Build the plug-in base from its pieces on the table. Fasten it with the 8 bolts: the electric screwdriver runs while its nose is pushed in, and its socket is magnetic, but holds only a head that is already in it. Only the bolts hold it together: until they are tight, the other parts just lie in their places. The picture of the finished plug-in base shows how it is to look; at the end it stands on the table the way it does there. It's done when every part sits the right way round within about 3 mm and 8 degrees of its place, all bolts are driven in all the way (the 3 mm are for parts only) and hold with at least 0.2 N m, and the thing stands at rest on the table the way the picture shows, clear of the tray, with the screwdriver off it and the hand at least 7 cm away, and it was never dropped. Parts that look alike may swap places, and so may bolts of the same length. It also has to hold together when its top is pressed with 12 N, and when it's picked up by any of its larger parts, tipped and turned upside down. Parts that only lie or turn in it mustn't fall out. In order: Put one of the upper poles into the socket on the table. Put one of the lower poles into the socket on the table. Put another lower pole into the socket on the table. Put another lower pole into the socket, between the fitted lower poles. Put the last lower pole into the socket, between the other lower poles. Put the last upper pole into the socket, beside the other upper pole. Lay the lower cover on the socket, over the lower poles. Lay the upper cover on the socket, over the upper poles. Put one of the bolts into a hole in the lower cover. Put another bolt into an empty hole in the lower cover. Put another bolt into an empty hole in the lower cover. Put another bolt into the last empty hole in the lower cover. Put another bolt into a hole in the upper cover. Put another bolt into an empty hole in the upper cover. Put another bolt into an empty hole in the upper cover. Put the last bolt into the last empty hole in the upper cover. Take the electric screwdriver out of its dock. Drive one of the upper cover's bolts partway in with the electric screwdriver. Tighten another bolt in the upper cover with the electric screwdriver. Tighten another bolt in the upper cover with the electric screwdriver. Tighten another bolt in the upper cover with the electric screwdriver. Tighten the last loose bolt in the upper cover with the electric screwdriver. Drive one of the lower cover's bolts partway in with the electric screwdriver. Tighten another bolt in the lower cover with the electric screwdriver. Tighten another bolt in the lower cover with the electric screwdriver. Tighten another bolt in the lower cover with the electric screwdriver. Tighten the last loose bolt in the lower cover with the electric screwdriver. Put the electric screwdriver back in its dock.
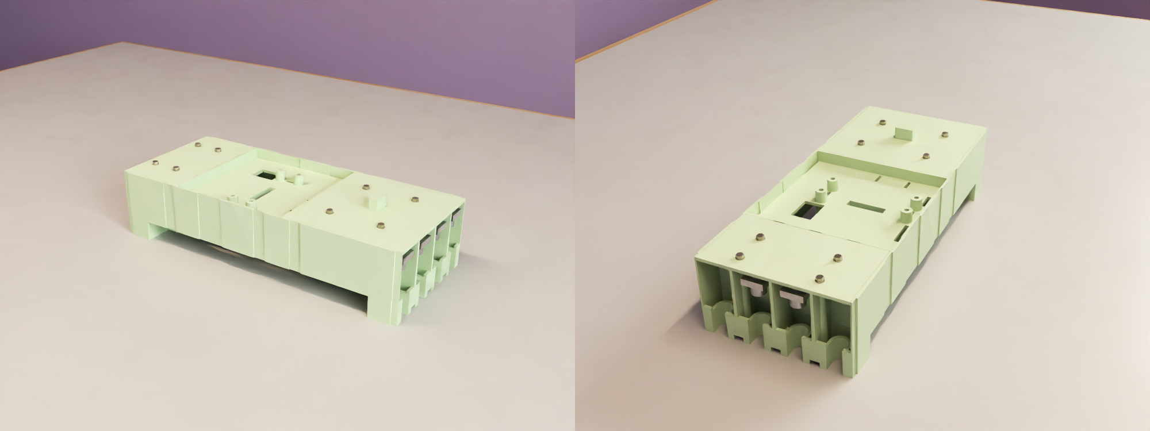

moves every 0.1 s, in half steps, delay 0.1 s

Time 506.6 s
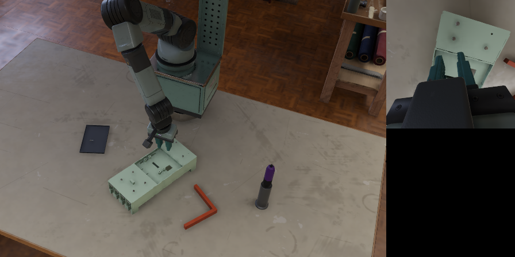C547 R485816522509598519590500457022e453691548

R440504480522596498500
R438504484524592498500
R437506490528590499500
R438508495531590499500
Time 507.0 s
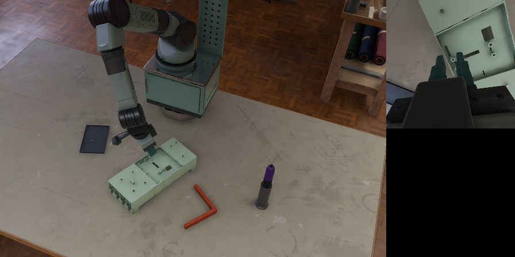C547 R473817518525594521543509410022e442696551

R437510502535590499500
R435510505538588501500
R438508509543584501500
R433508513547586501500
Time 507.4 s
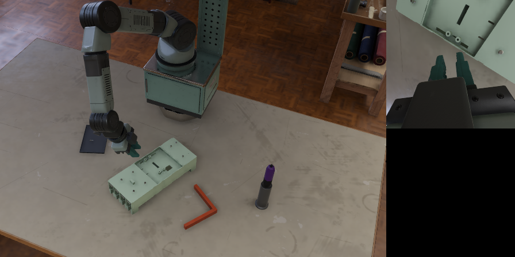C547 R460819518540589523482532407022e435701554

R433508518547582501500
R431508521552578501500
R431508526556578502500
R433510527558574503500
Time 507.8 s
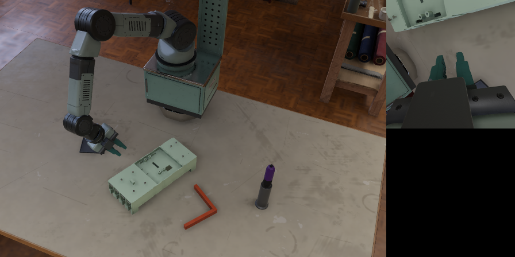C547 R445820521554580525435558451022e430708554

R433512534563574503500
R436516540565570502500
R438516546567566503500
R437516552570564502500
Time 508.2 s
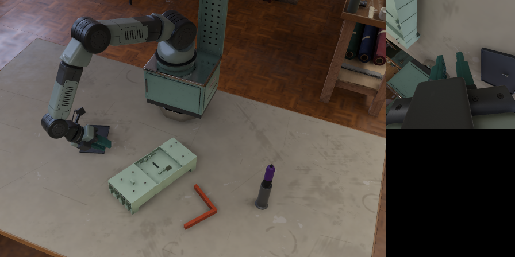C547 R431823528566570526425564518022e426719553

R438516555571562503500
R437518559576558503500
R441522561576554503500
R455528560567544503500
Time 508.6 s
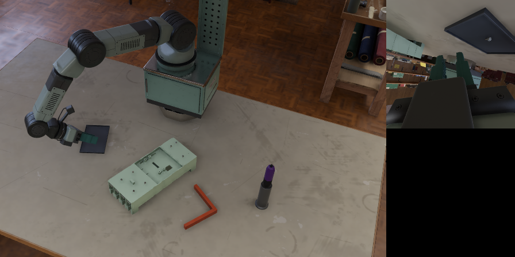C547 R418826540577558527447536577022e421734555

R474532547551532503500
R491530529531520501500
R499524513514510499500
R502514505504502500500
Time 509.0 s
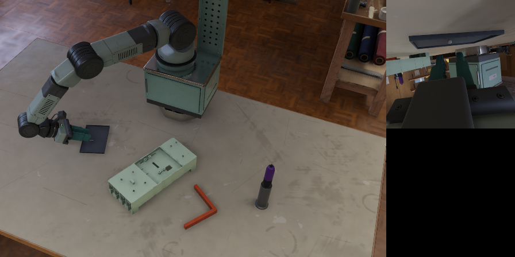C547 R412832549583549527468502595022e417748558

hold
hold
hold
hold
hold
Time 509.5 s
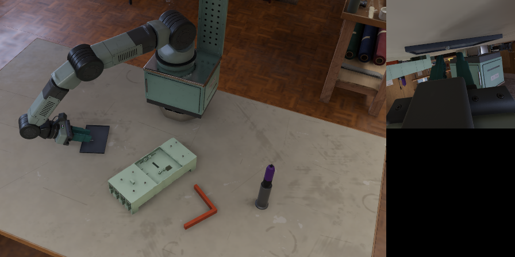C547 R412834550583548527469500595022e417749558

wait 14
R500500500500500500490
R503502499
R505502496
R505504496
R505506498
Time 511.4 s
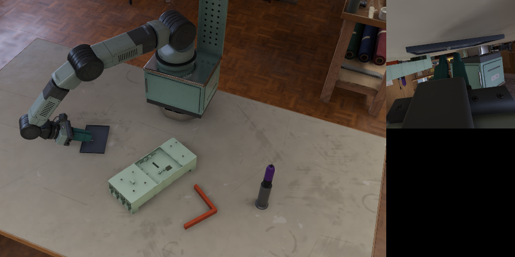C547 R412834550583548527469500595012e417749558

R506510501
R508512502
R506512501
R504512500
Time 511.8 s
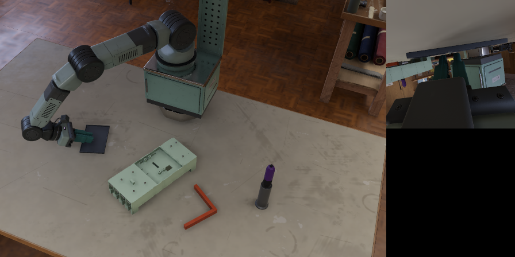C547 R414836550583548527469500595012e418750558

R502508501
hold
R500500500500500500488
hold
hold
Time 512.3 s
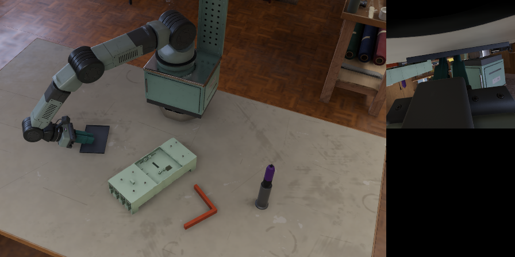C547 R414837550583548527469500595012e418751558

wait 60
R499500502
hold
R499494502
R502482501498498499500
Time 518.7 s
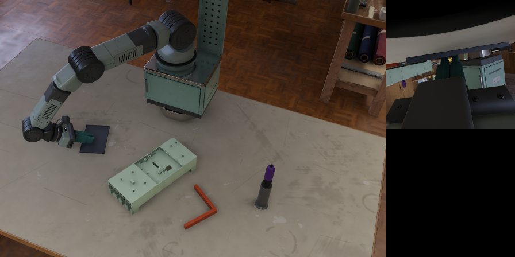C547 R414837550583548527469500595006e418751558

R509470496495494502500
R527462485486484504500
R544458474476474507500
R563464464466462508500
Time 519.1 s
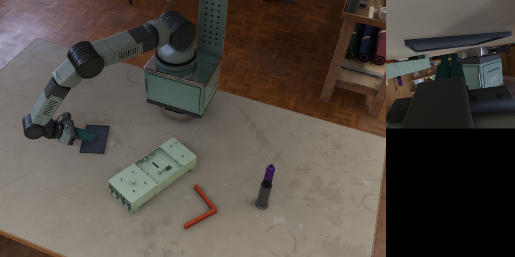C547 R416832549581551529464504593006e419742556

R574472461460454510500
R584476455456448510500
R585478458456448510500
R593478456455444507500
